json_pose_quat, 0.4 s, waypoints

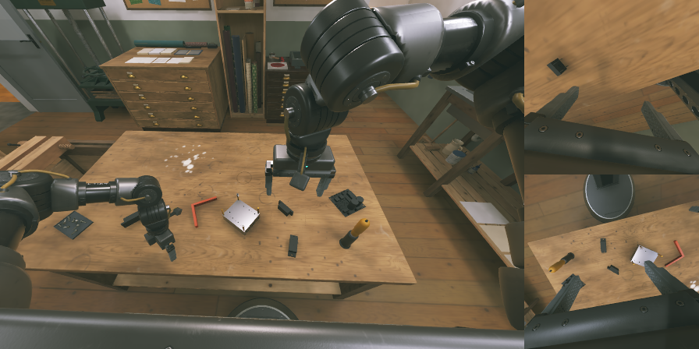R 381 -66 462, 1 0 -100, 0 100 0, 110. L 358 393 95, -21 14 -97, -62 -78 3, 110. Base. Camera 129 3 799, 66 2 -75, 3 -100 0
{"right": {"position": [0.381, -0.066, 0.462], "rotation": [0.003, -0.002, 1.000, 0.002], "gripper": 0.110}, "left": {"position": [0.358, 0.393, 0.095], "rotation": [0.029, -0.936, 0.329, 0.125], "gripper": 0.110}, "base": [0.000, 0.000, 0.000]}

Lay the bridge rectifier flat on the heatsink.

{"left": {"position": [0.398, 0.425, 0.114], "rotation": [0.130, -0.803, 0.559, 0.161]}}
